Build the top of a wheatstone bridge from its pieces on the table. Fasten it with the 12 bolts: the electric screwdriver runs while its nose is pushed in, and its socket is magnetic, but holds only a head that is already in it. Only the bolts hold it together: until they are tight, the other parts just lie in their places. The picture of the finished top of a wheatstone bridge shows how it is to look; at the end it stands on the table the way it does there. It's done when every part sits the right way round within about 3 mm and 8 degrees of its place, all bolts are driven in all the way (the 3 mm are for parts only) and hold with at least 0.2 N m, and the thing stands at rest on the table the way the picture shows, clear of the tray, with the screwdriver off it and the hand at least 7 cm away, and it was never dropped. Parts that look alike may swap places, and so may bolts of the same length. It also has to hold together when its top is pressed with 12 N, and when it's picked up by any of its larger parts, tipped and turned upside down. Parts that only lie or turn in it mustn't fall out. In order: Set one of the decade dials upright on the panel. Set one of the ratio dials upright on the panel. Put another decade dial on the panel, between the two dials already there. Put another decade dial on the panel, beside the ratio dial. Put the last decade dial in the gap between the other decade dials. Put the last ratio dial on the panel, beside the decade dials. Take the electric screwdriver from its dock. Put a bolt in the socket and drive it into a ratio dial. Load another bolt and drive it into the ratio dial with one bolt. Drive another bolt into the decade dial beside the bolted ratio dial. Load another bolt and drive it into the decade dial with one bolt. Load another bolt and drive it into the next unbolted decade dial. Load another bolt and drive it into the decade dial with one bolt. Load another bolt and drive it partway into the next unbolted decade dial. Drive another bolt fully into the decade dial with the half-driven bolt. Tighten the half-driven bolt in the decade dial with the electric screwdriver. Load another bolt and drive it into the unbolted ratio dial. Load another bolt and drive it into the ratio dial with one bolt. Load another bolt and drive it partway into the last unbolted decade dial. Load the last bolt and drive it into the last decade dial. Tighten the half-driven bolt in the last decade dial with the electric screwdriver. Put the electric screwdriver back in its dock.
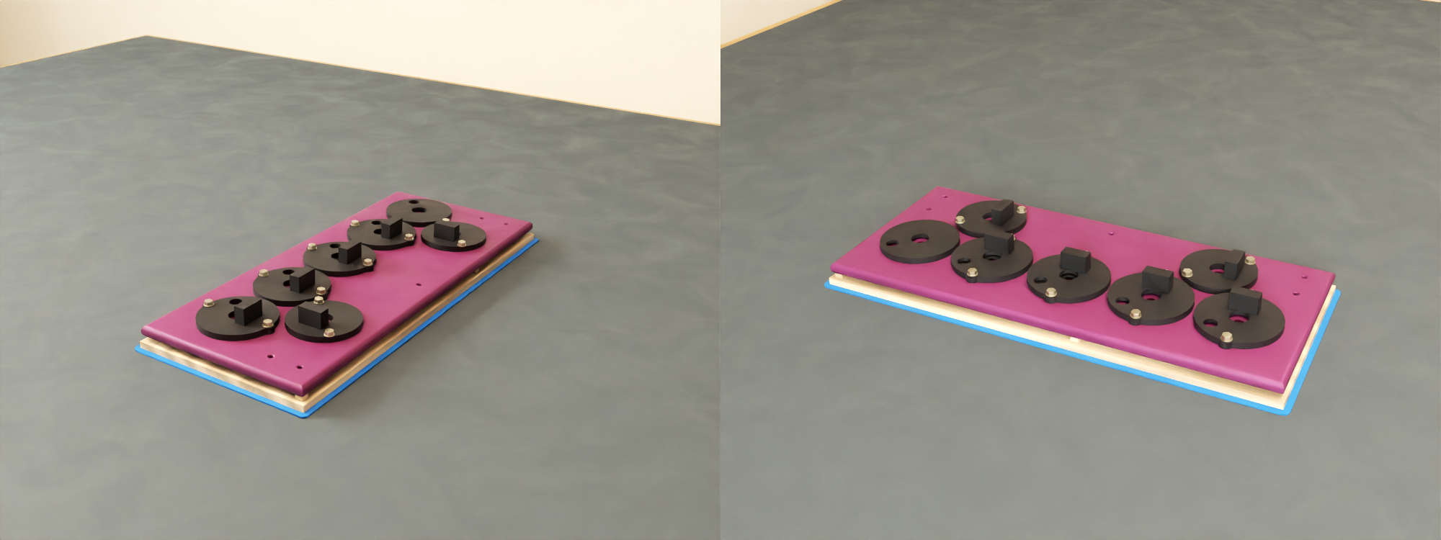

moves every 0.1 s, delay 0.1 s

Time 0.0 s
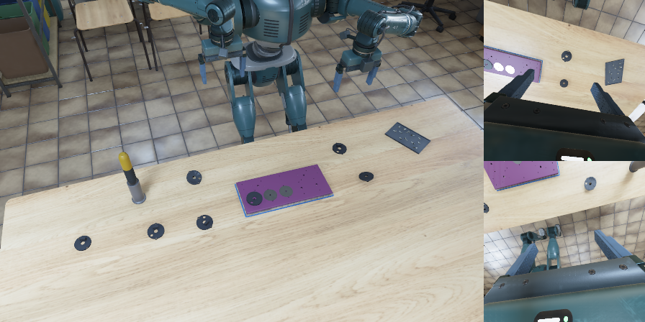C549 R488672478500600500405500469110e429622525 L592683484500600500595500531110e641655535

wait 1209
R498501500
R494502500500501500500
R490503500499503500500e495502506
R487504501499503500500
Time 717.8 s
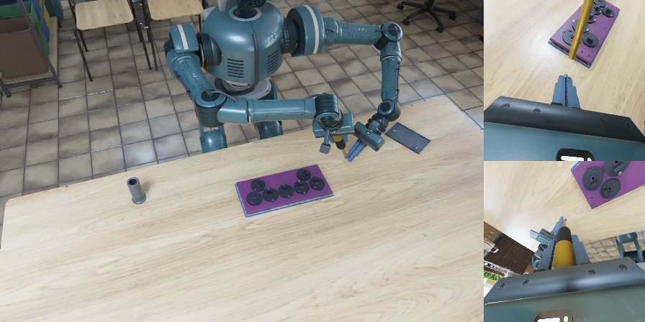C549 R578703443540586531408536517029e482661433 L598744457441566454438500579002e636679552

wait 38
L499497499
L497494497
L495489496
L493486495
L494487496
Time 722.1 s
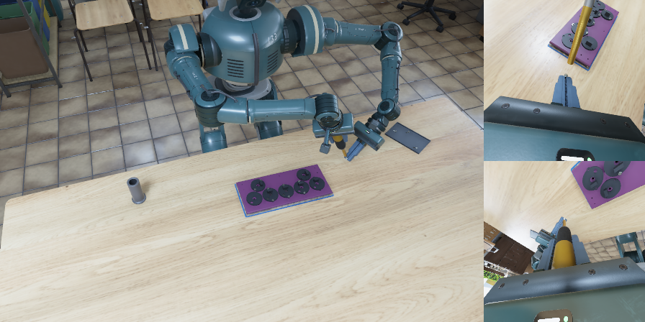C549 R578703443540586531408536517029e482661433 L596742456441566454438500579002e637678552

L495491497
L497494498
L499496499
R500499501498495498500
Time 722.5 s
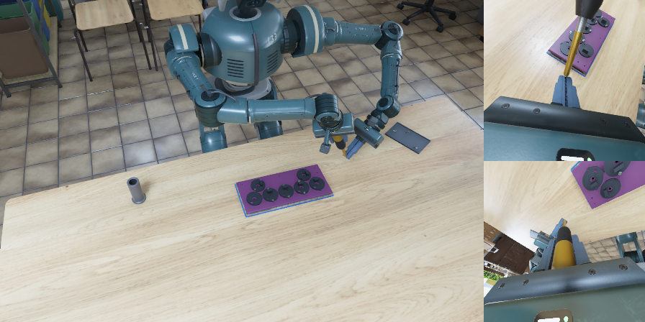C549 R578703443540586531408536517029e482661433 L594738455441566454438500579002e637678551

R500500501495488495500 L499498501
R500500501493483494500 L499499500
R500501500492482494500
R501501501492482494500
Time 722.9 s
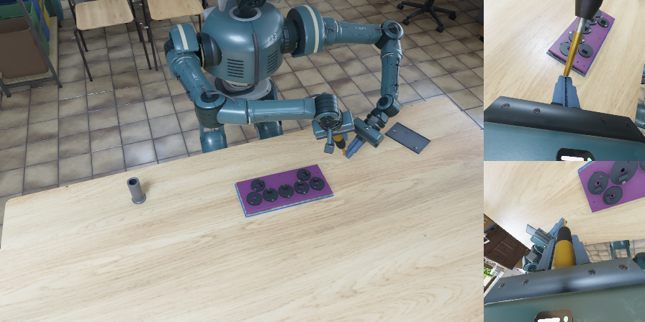C549 R578703443540586532409542500029e482662432 L594737455441566454438500579002e637678551

R500500501492483494500 L500499499
R500500501497494498500 L500498499
R500500501505509503500
R501501501509518506500
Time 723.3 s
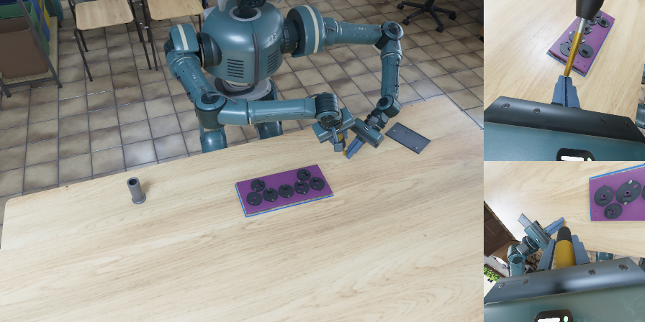C549 R578703443540586531415547478029e482663432 L594737455441566454438500579002e637678551

R501501500509521507500
R500501500507515505500
R500501500503506502500 L499498499
hold
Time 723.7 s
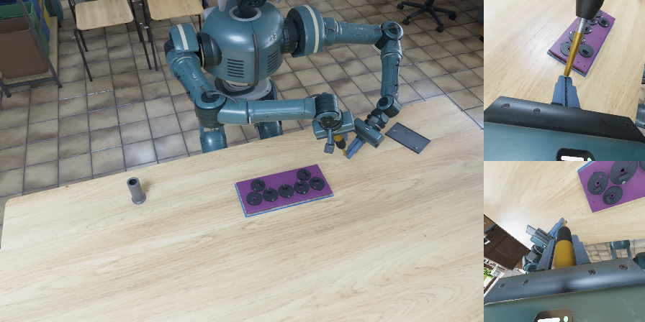C549 R578703443540586531409540506029e482662432 L594737455441566454438500579002e637678551

hold
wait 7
L500499500
L501499501
hold
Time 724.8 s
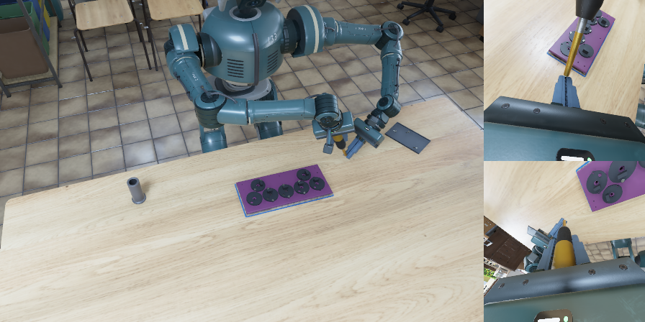C549 R578703443540586531409540508029e482662432 L594737455441566454438500579002e637678551

R500500501499499500500 L499498500
R500500501496492498500
R500500501493485495500
R500501500492481493500 L500499499
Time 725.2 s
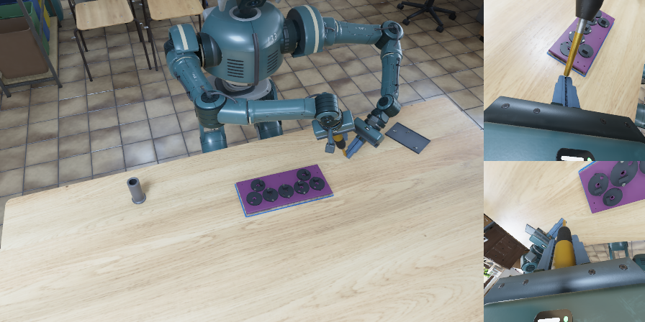C549 R578703443540586531409542498029e482662432 L594737455441566454438500579002e637678551

R500501500492480493500e501500500
R500500500492481493500 L501499500
R500500501493484495500
R500500501499499500500 L500500500
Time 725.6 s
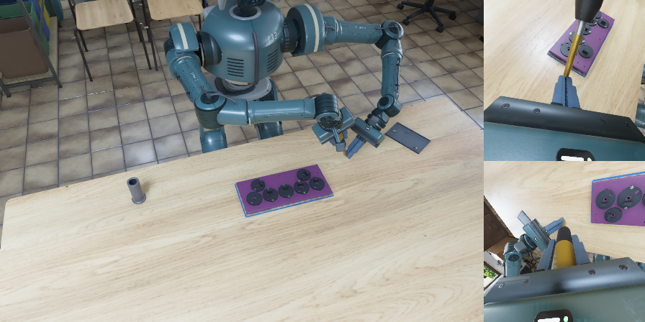C549 R578703443540586531419550468029e482663432 L595737455441566454438500579002e637677551

R500500501507515506500 L500500500
R500500500511522508500
R500499500511524509500
R500499501511524509500
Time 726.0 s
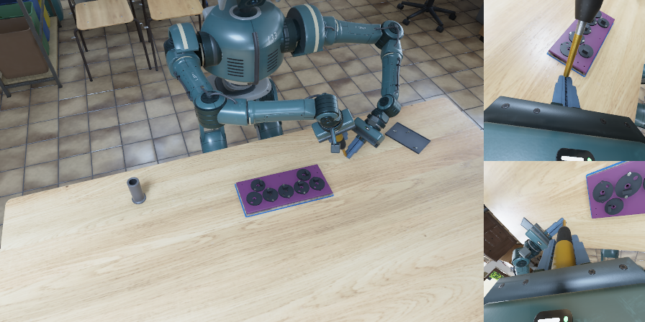C549 R578703443540586531411545491029e482662432 L594737455441566454439500579002e637677551

R500499501510522508500
R500499501506513505500
L499499499
R500499500501500500500
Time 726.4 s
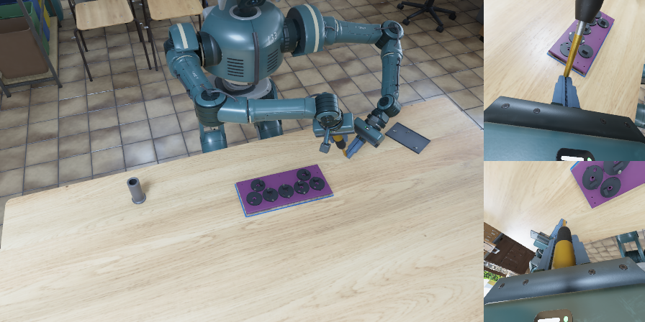C549 R579703443540586531409536519029e482661433 L594737455441566454439500579002e637677551

hold
L500499500
hold
hold
R500500501
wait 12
L500500500500500500514
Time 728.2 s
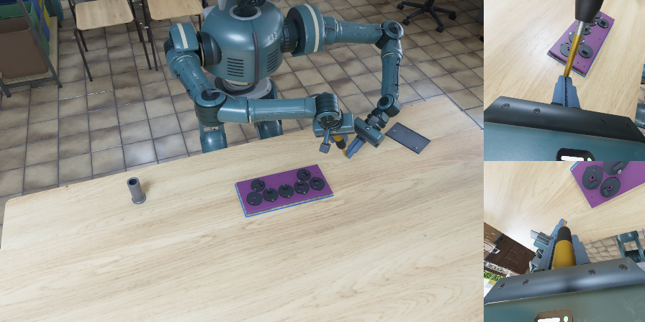C549 R578703443540586531409536519029e482661433 L594737455441566454438500579002e637677551

hold
hold
L499500500
hold
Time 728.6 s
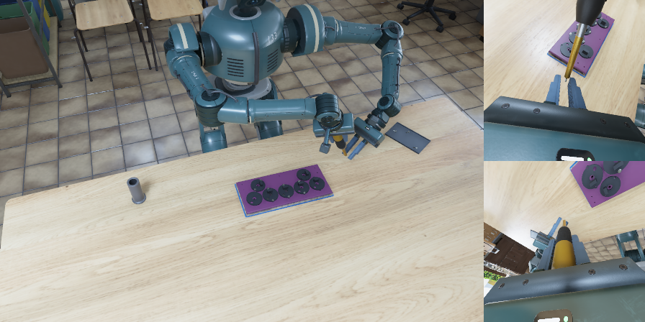C549 R579703444540586531408536519029e482661433 L594737454441566454438500579016e637677551

L503499503
L509496507
R498497500499500501500 L510494508
R497494501498500502500 L507496506499501499493
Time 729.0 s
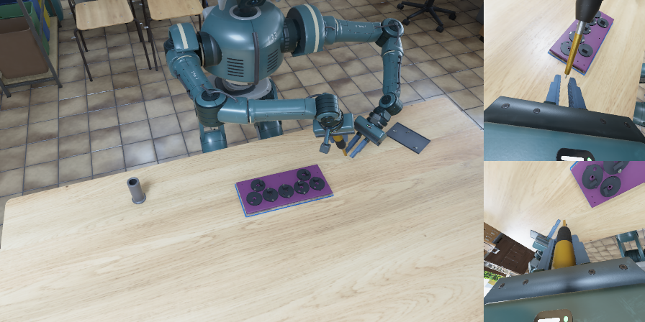C549 R578703444540586531408536519029e482661433 L597735456441566454438500579016e637676552

R493492502496500505500 L507497506497505496500
R487491503493500509500 L511497508495509492500
R481494505491500511500 L517499510491515486500
R476498508489499513500 L521502513487522481500
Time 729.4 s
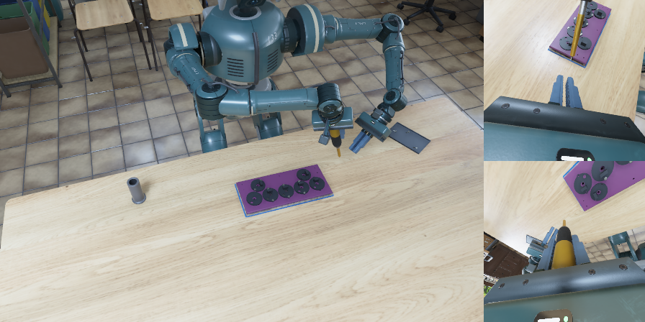C549 R574700445531592524405528516029e483656433 L601734459442569455447510584007e636673555

R474503508489499514500 L523504516486527478500
R476507509489500514500 L523505517485530476500
R480511508491500513500 L524506517485532476500
R486513506493499510500 L526506517487532477500
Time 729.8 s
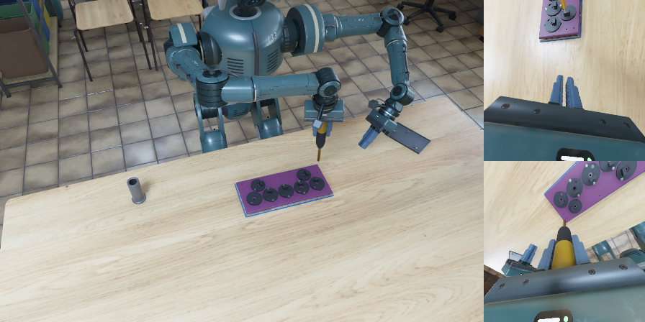C549 R564702448510599508401509513029e483647435 L611736466450578462494541591007e636668558

R491513505495499507500 L527506516488533478500
R495511503497500504500 L526506516489535479500
R498507501 L526506516489536479500
L525506517490536480500
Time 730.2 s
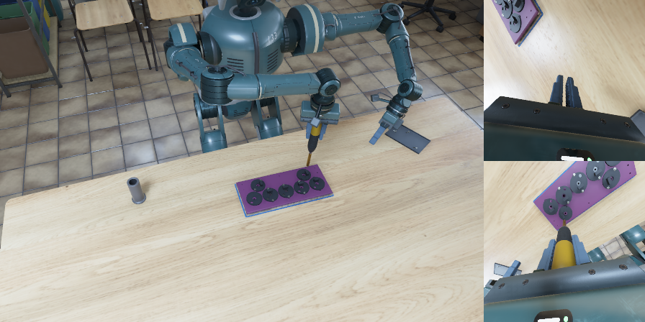C549 R560708450501600501401501512029e486647437 L622738473459586470552549570007e635665560

L525506517492536481500
R500499501 L525506516493537482500
L525506516494539483500
L524505517495539483500
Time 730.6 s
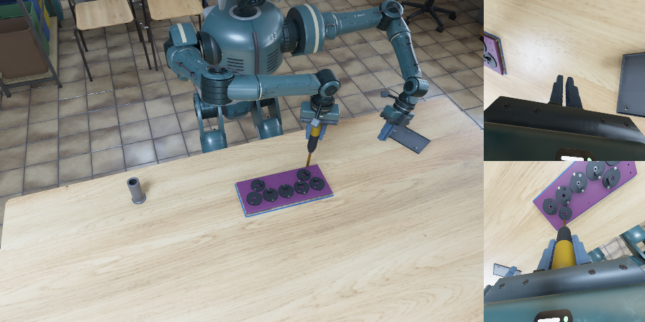C549 R560708450501600501401501512029e486647437 L633741481470593478591535522007e635663561

L525504517496539484500
L527505517497539485500
L527506517499540487500
L526506517500540488500
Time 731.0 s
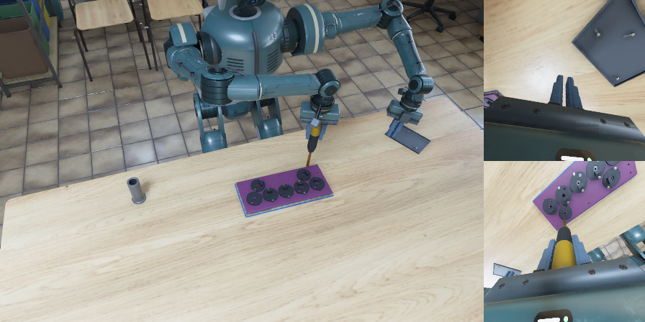C549 R560708450501600501401501512029e486647437 L645743489482598487592512464007e635662562

L525506517501540488500
L525506516502541489500
L525507516503537491500
L523508516503531493500
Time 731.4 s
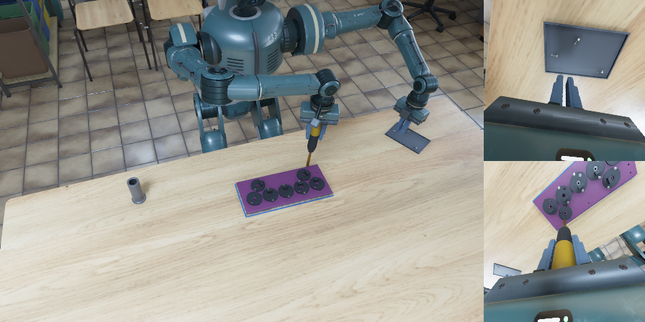C549 R560708450501600501401501512029e486647437 L656746496494600497555501417007e635662562

L521509515502522495500
L518509512501513497500
L514507509501506498500
L510505505
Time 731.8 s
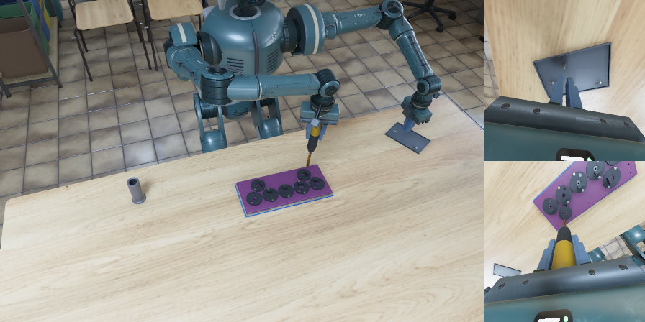C549 R560708450501600501401501512029e486647437 L665750502499600500529501404007e635663562

L505502503
hold
hold
L500500500
hold
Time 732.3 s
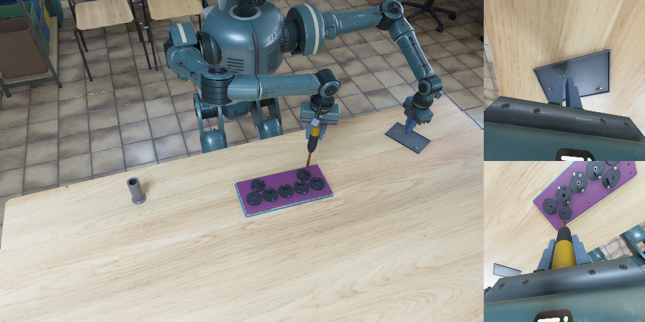C549 R560708450501600501401501512029e486647437 L667751503500600501529501404007e635663562

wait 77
R500501500 L501502500500501500500
R500504501 L501505500500503500500
R500507502 L500508500500503500500
R500507501 L500509501500502500500
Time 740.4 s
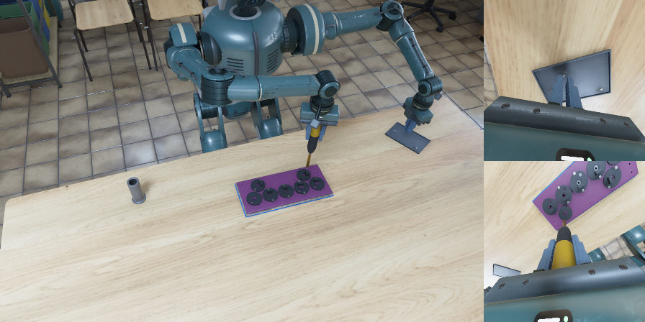C549 R560710451501600501401501512029e486647437 L667752503500600501526501404007e635664561

R499506501 L501508501
R499504501 L500507501500501500500
R499503500
R500502500 L500501500
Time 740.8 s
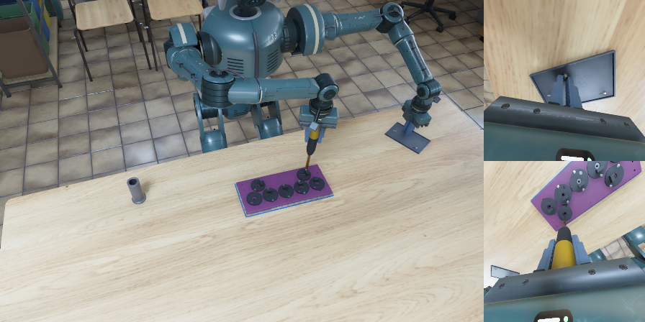C549 R560712451501600501401501512029e487649437 L667756503500600501525501403007e635665561

hold
L500501500500500500493
R500502500
hold
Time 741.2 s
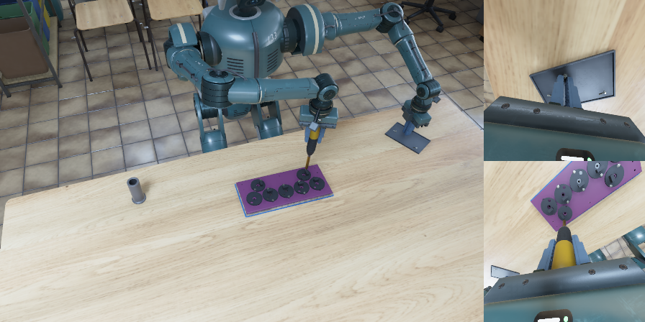C549 R560712451501600501401501512029e487649437 L667756503500600500525500403003e635665561

hold
hold
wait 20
R501499500
R501497501
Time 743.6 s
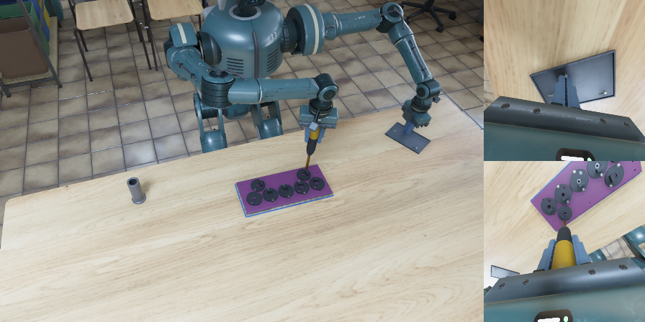C549 R560712451501600501401501512029e487649437 L667756503500600501525500403002e635665561

R501497501
hold
R501500500
R500501500
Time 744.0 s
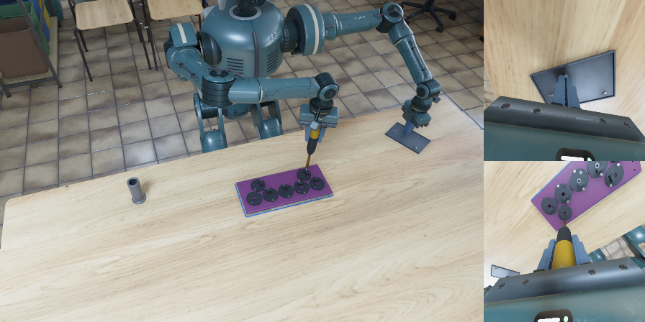C549 R560712451501600501401501512029e487649437 L667756503500600501525501403002e635665561

R500502500
R501502500
hold
hold
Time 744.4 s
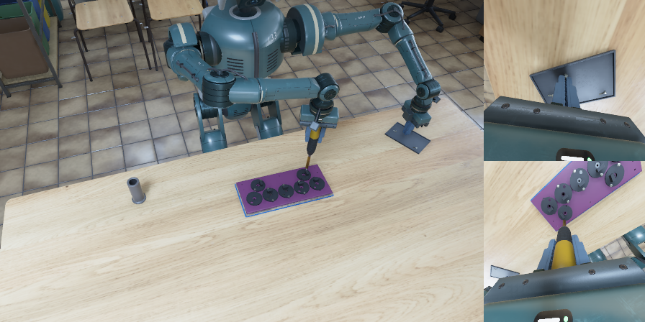C549 R560712451501600501401501512029e487649437 L667756503500600501525500403002e635665561

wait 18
R500501499
R500498499
R500497499
R501497499
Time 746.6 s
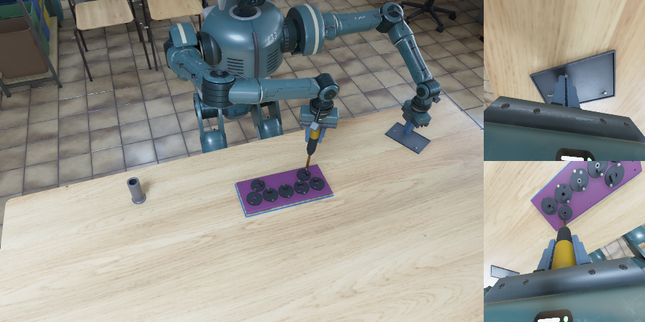C549 R560712451501600502401501512029e487649437 L667756503500600501525501403002e635665561

R501499499
R501501500
R500502500
R500502500
